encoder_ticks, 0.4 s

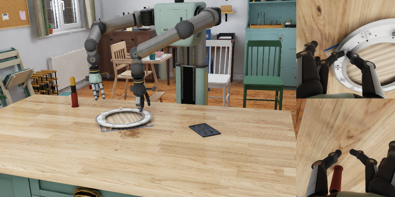R joints 78 47 -97 84 -74 -6 71, 553 -318 65, 0 0 -100, 56 83 0, 20, tips 0 -20 145, 23 102 129, 0 18 146, -23 101 131. L joints 84 4 -114 66 -67 7 -9, 558 29 39, -6 1 -100, 95 30 -5, 3, tips 0 11 145, 23 -77 145, 0 -10 146, -23 -78 145. Torso joints 761. Base. Camera 1987 1095 622, -78 -56 -28, -57 82 -4
2940,2578,946,3001,1208,1976,2857,20,0,-20,145,23,102,129,0,18,146,-23,101,131,3007,2098,746,2801,1290,2128,1948,3,0,11,145,23,-77,145,0,-10,146,-23,-78,145,761,0,0,2048

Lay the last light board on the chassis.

2940,2579,946,3002,1208,1976,2858,20,0,-20,145,23,102,129,0,17,146,-23,103,128,3005,2093,746,2798,1290,2127,1951,0,0,3,142,23,-78,145,0,3,141,-23,-78,145,761,0,0,2048
